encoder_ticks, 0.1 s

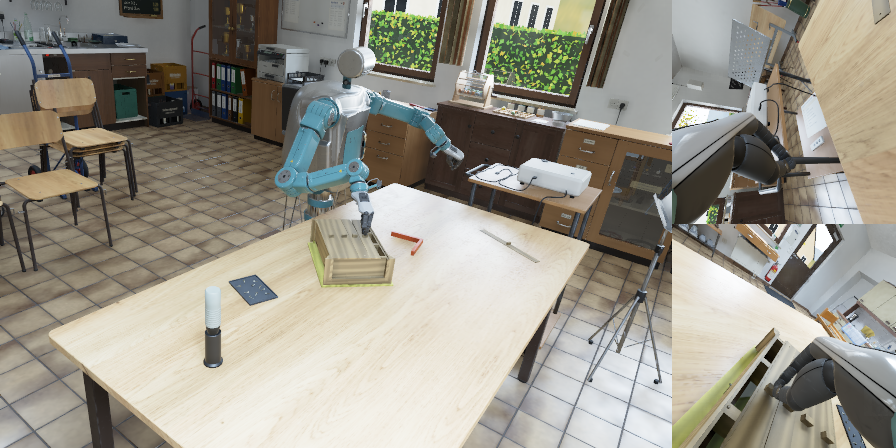R joints -1 41 19 119 10 -91 53, 408 -527 123, 7 -7 -99, 57 -82 10, 0, tips 14 42 123, 17 51 124, 7 46 63. L joints 81 39 -83 105 29 -106 63, 543 280 181, -8 50 -86, -97 -25 -6, 0, tips 9 -47 121, 18 -45 122, 7 -45 63. Torso joints 290. Base. Camera 887 -2039 841, -33 85 -40, 91 40 10
2040,2510,2269,3407,2166,1013,2650,0,14,42,123,17,51,124,7,46,63,2970,2493,1103,3246,2376,841,2769,0,9,-47,121,18,-45,122,7,-45,63,290,0,0,2048

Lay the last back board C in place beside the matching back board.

2037,2507,2264,3395,2166,1019,2648,0,17,48,121,18,46,122,6,45,63,2971,2490,1103,3243,2376,840,2768,0,16,-49,121,18,-43,122,7,-45,62,290,0,0,2048
